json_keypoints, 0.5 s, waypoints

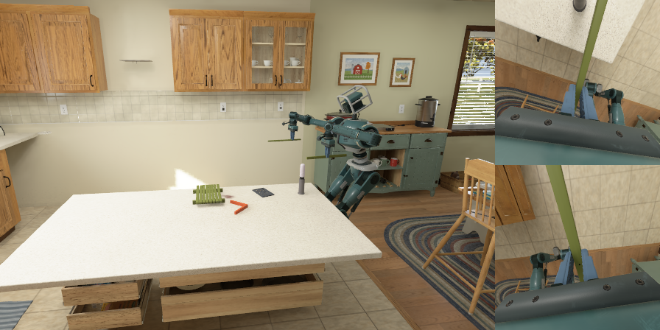R 432 -311 1009, 0 0 -100, 0 -100 0, 17. L 429 311 1010, 0 0 -100, 1 -100 0, 10. Base. Camera 1515 2201 1568, -25 -93 -29, -97 26 0
{"right": {"points": [431.8, -310.9, 1129.2, 431.8, -293.0, 1009.1, 431.9, -329.7, 1009.2]}, "left": {"points": [429.3, 310.5, 1130.3, 428.9, 295.9, 1010.3, 428.7, 325.5, 1010.4]}, "base": [0.0, 0.0, 0.000]}

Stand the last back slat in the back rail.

{"right": {"points": [431.9, -311.0, 1129.2, 432.0, -301.4, 1009.2, 432.1, -321.5, 1009.3]}, "left": {"points": [429.5, 310.3, 1130.5, 429.0, 300.5, 1010.5, 428.9, 320.5, 1010.5]}, "base": [45.0, -39.4, 0.059]}
